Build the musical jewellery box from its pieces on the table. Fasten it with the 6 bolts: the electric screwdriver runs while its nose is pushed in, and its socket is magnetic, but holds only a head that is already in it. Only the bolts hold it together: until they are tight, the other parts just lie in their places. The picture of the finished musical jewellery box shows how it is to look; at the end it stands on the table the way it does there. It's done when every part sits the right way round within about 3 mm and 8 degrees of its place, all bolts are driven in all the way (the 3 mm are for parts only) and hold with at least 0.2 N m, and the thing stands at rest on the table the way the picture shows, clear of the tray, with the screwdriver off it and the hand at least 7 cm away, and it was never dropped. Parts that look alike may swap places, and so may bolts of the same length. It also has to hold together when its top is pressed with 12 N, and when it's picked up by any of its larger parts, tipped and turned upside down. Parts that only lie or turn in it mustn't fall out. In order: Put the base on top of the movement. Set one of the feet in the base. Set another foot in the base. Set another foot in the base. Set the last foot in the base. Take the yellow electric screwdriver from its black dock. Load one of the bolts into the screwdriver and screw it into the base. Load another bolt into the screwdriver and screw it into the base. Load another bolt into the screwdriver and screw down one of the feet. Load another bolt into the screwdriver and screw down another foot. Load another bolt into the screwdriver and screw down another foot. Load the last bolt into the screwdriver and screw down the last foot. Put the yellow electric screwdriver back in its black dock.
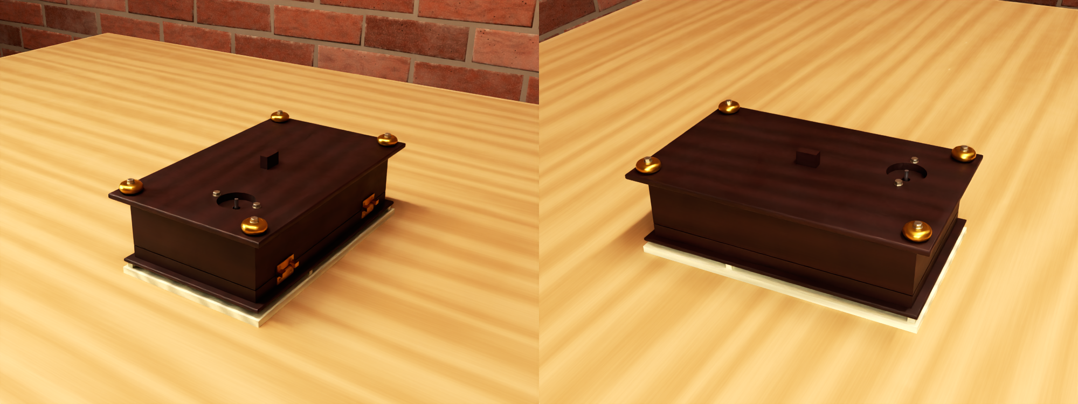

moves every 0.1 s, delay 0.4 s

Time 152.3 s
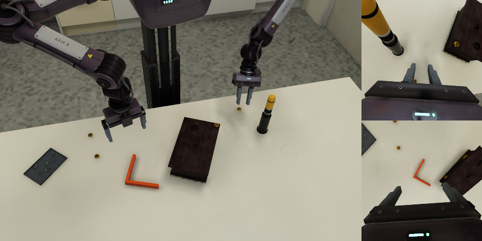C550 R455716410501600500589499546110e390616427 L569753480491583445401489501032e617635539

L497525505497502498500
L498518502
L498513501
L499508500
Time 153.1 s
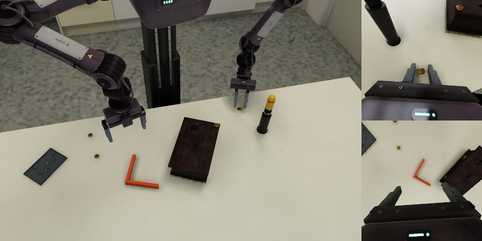C550 R455716410501600500589499546110e390617427 L569772489489570430401501516032e608656537

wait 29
L500501501
L500505501
L499506500
L500504500
L500503501
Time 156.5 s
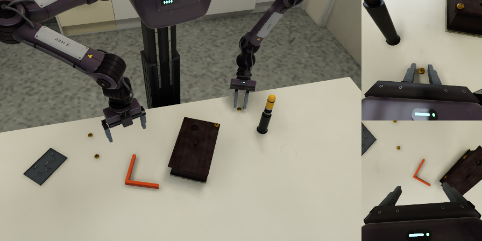C550 R455716410501600500589499546110e390617427 L569773490489571430401501516032e608656537

L500502501
hold
L500500501500500500468
hold
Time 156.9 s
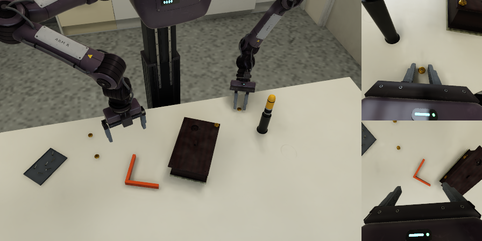C550 R455716410501600500589499546110e390617427 L569775489489571430401500516032e607658537

hold
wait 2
L500500500
hold
hold
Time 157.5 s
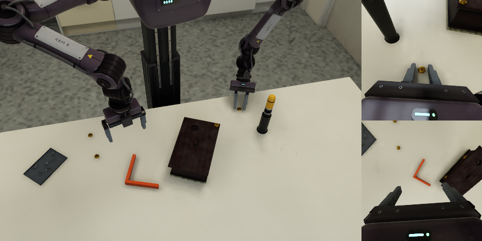C550 R455716410501600500589499546110e390617427 L569775490489571430401500516022e607658537

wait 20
R503500502 L500496500
R509502505500499499487 L500488500
R517504509501496495500 L499476500499498503500
R524505513504491489469 L498466499498495508500
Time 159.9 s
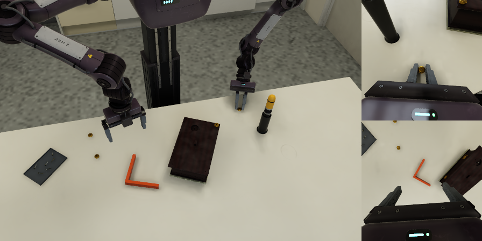C550 R455716410501600500589499546110e390617427 L569775490489571430401500516019e607658537

R529506516505487482500 L496459497497491516500
R531506516505485478464 L494454494496487523500
R532506517505483476500 L490454490497484528500
R533505517503483474475 L487457485497484531500
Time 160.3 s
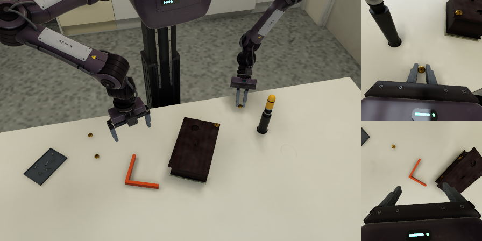C550 R463718413509600504585491552098e391618426 L569765489488569429401495512019e610651540

R534505516502484473500e498506503 L483463479498485533500
R533504516501485473486 L480469475499486533500
R533503516499486472500 L477475471500487533500
R532503517497487472500 L473481468501488533500e499514488
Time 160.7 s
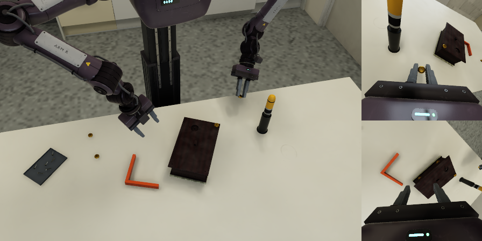C550 R477720421540590516561460569048e387621430 L565746484478559422411456491019e614639546

R531502516496488472500 L471487467502489534500
R531502515496489471500e517521489 L471491467502491534500
R532502515495491471500 L470494467503492534500
R532503516494493472500 L470495467504493534500
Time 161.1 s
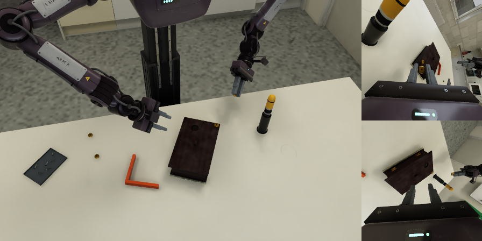C550 R492722428568567528523443579034e389626429 L554734471468545417448418476019e614640544

R529503516495495477500 L469495468505495534500
R525504514497498486500 L467495469506496533500
R520504511499499494500 L467495473505498527500
R516503508 L468494478503499517500e486520482
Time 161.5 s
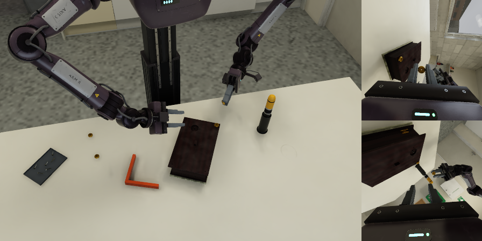C550 R507723434586536536487447584034e398638425 L541731456459529413500405469019e611652536

R512503506 L474494484502499508500
R509503505 L481495490
R505502504 L489497497
R502500502 L496498500
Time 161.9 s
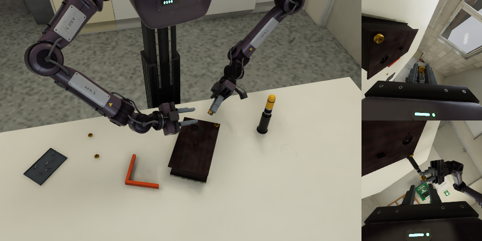C550 R516725439589525538478451585034e405646423 L527729443453517413538415463019e604663529

hold
hold
hold
hold
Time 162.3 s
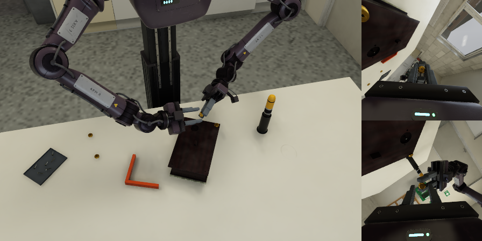C550 R519726440589525538478451585034e407648423 L521728440453517413540416462019e602665526

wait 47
R500500501
R502501502
R503502504
R504502504
R504501503
hold
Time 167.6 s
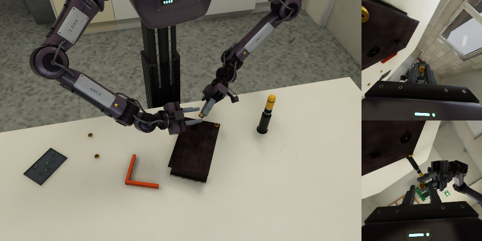C550 R519726440589525538478451585034e407648423 L521728440453517413540416462019e602665526

hold
R499499501500500500466
hold
hold
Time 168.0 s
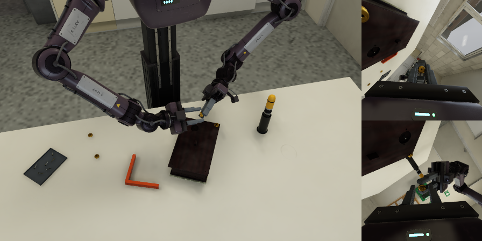C550 R521727441589525538478451585034e408649423 L521728440453517413540416462019e602665526

R500500501
hold
hold
hold
hold
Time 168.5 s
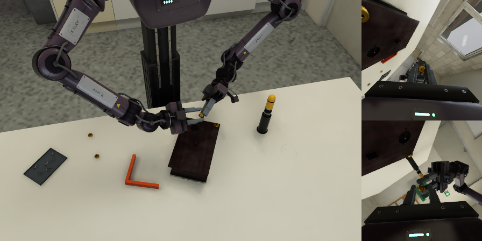C550 R521727441589525538478451584020e408649423 L521728440453517413540416462019e602665526

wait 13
L499499501500500501514
L499499501500500501513
hold
hold
hold
hold
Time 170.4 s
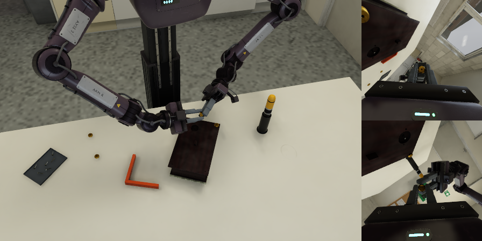C550 R521727441589525538478451584019e408649423 L521728440453517413540417462019e602665526

R497499500 L502499504
R490497497 L505498510
R486496490498500503500 L510498515
R489496479496500509500e496480492 L518498517
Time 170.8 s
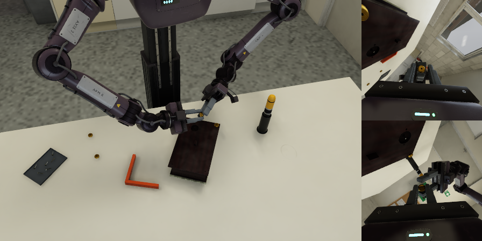C550 R521727441589525538478451585019e408649423 L521728440453516413541417462032e602665526

R497499468493500517500 L522498515
R506504460490500526500 L520500508
R510507456487499533500 L515501503
R512509454486499536500e549470471
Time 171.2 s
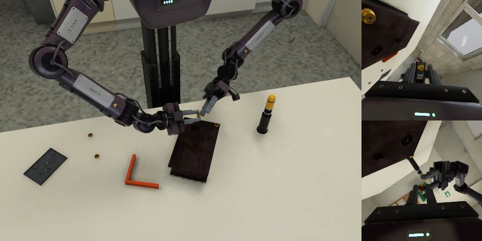C550 R517726437588530537480452586019e405644422 L525727445453516413540417462032e605662530

R512513454485500536500 L502500501
R510520457485500536500
R507527464485500535500
R504534473485500534500e594503505
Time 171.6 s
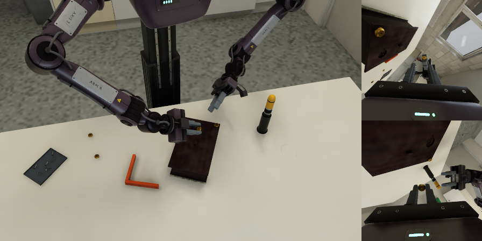C550 R519729419567568529498462593019e418631412 L532727448453517413540417462032e607658533

R501537483487500529500 L499499501
R501534492491500518500
R499529499496500508500
R497521501499500503500
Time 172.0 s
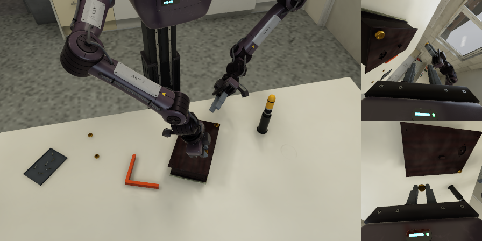C550 R523739401522597511512487598019e454628408 L533727447453516413541417462032e607658533

R498514501
R499507501
hold
hold
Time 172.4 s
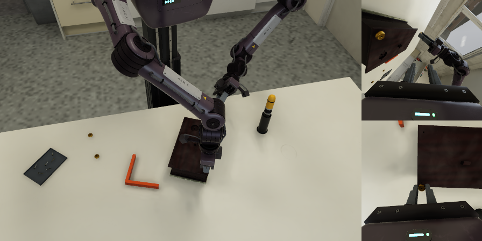C550 R524753397498600500513500599019e471636415 L533727448453516413541417462032e607658533

hold
hold
hold
hold
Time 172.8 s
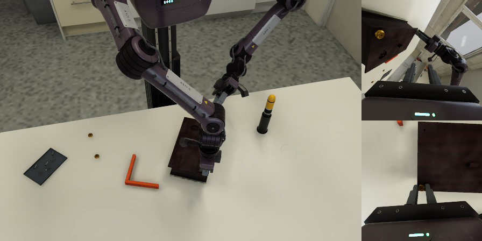C550 R524756397497600500513500599019e471638416 L533727448453516413541417462032e607658533

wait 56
R498500501
hold
R498501501
hold
hold
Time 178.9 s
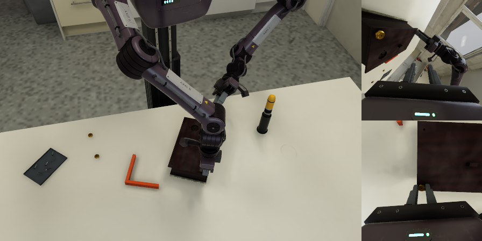C550 R524756397497600500513500599019e471638416 L533727448453516413541417462032e607658533

hold
hold
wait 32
R499500501500500500514
R499500501500500500510
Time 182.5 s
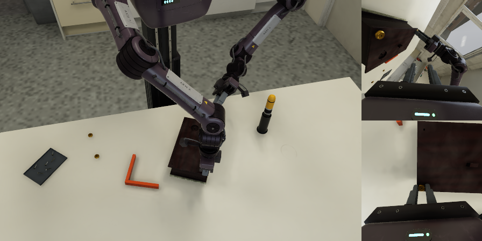C550 R523757397497600500513500599019e471638416 L533727448453516413541417462032e607658533

hold
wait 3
R498497501
R498490501
R497482501
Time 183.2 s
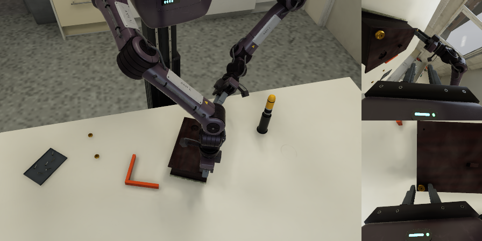C550 R524757397497600500513500599029e472638416 L533727448453516413541417462032e607658533

R492473503500500499500e487478489
R485469507
R472477514500500499500
R462489520500500499500
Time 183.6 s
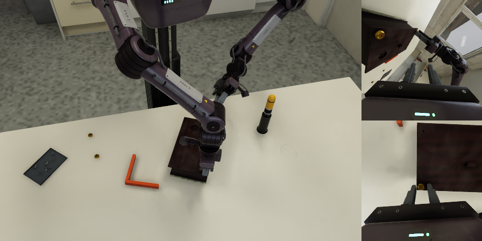C550 R523753397497600500513501599029e470635414 L533727448453516413541417462032e607658533

R458497522500500499500e456500492
R461502520500500499500
R470503515
R481501510
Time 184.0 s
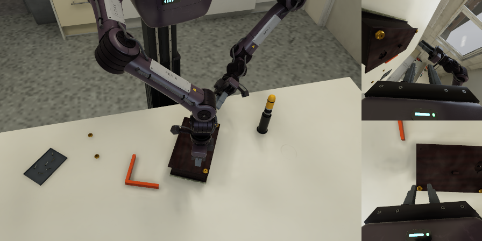C550 R512743403499600499513501599029e455626408 L533727448453516413541417462032e607658532

R491501506
hold
R499500501
hold
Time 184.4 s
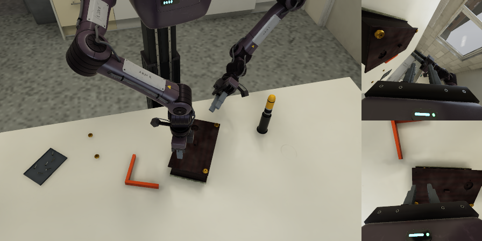C550 R499744409500600499513501599029e442627407 L532727447453516413541417462032e607658533

R498499501500500499500
hold
hold
hold
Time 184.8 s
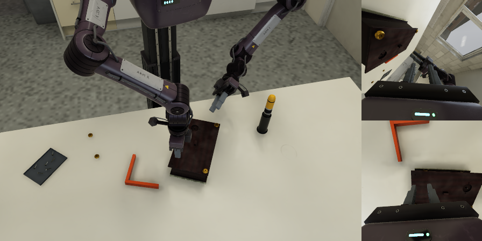C550 R499744410500600499513501599029e441627407 L533727447453516413541417462032e607658533

B498497498
B493487493
B487475486
B481464479
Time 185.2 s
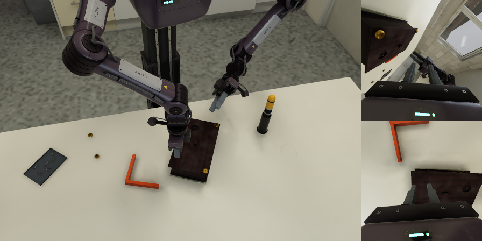C550 R498744410501600499513500599029e440627407 L532727448453516413541417462032e607658533

B476456474
B472450472
R500499501500500500500 B471448471
B472449471
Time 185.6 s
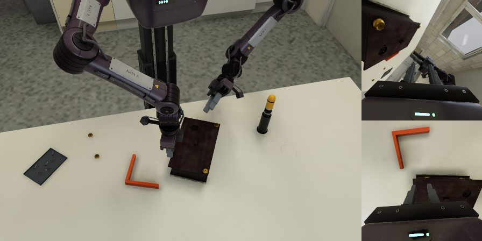C550 R484744410500600499517501599029e424627410 L519727447450516415539417461032e596659529

B474453473
B478460477
R501500501 B483470482
B489481488
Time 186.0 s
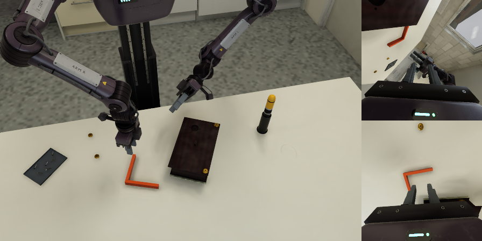C550 R447744415501600499526500597029e390627419 L485727448442516420535417457032e571658522

B496492495
hold
hold
hold
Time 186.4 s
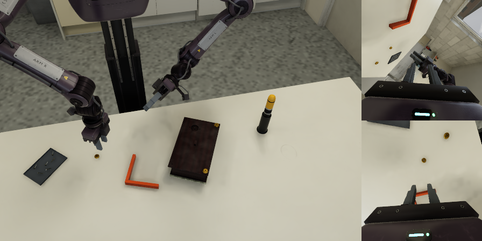C550 R424744419501600499532500595029e368627427 L464727450438517423532417456032e555658519

hold
hold
hold
hold
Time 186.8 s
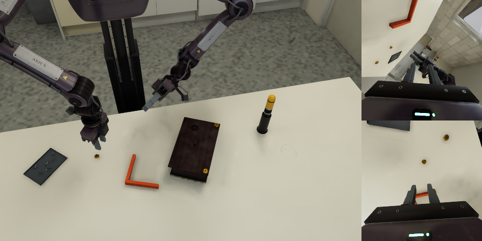C550 R426744418500600500532500595029e368627427 L466728449438516424533417455032e555658519

hold
hold
hold
hold
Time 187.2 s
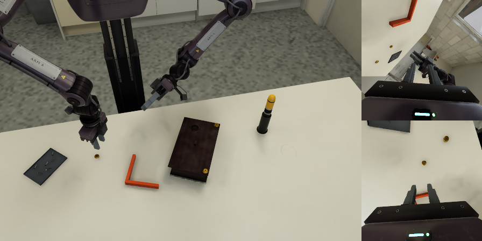C550 R424744419501600499532500595029e367627427 L465727450438516424533417455032e554658519

hold
hold
hold
hold
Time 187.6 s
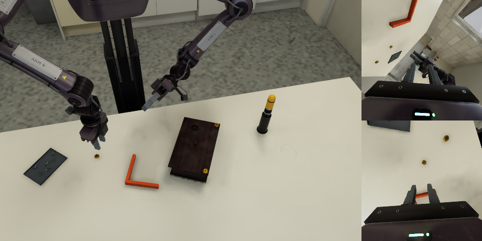C550 R425744419500600500532500595029e367627427 L465727449438516424533417455032e554658519

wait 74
R498498501
R495494504499500499500
R490489507498500497504
R484485510496501491500
R481485513495502486500
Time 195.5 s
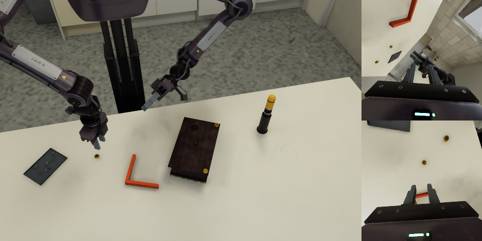C550 R425744419500600500532500595029e367627427 L465727449438516424533417455032e554658519

R482494513494502485500e444503528
R486507511494502484500e450515533
R492524508493502482500e457526537
R497535504492503479500
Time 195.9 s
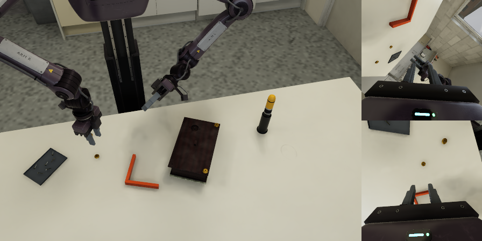C550 R419738423513599494533501594033e351623432 L465727449438516424533417455032e555658519

R498541501491503476503e482534529
R500542500490503476500
R500538500492502480500
R502533500494501484500
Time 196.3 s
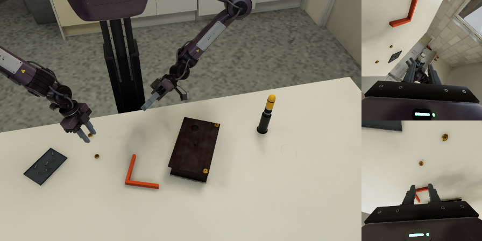C550 R415747426538591483537501593033e332633447 L465727449438516424533417455032e554658519

R503527501496500491503
R502522502498500496496
R502516501
R501511502
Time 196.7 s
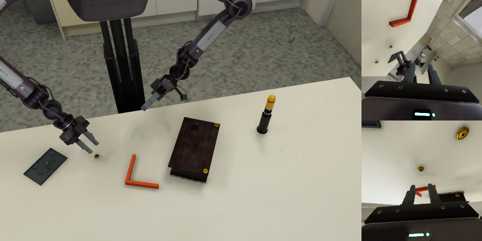C550 R415764425563573472541500591036e333648453 L465727449438516424533417455032e555658519

hold
R500501500
hold
hold
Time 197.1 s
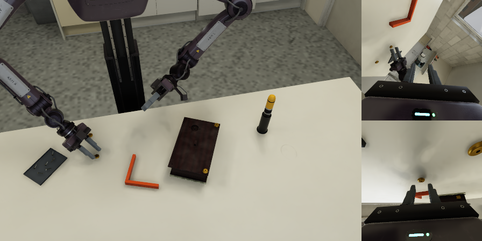C550 R415772426565570471541500591032e337655454 L465727449438516424533417455032e555658519

hold
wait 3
R500499501
hold
hold
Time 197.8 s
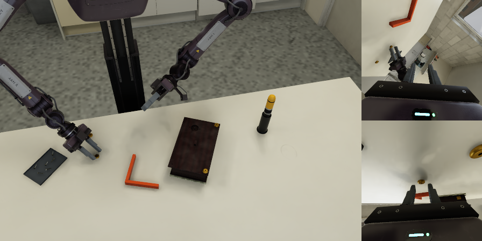C550 R415772426565570471541500591032e338655454 L465727449438516424533417455032e554658519

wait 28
R500501501
R500504500
R501505500
R501504501
R500503501
R500502501
hold
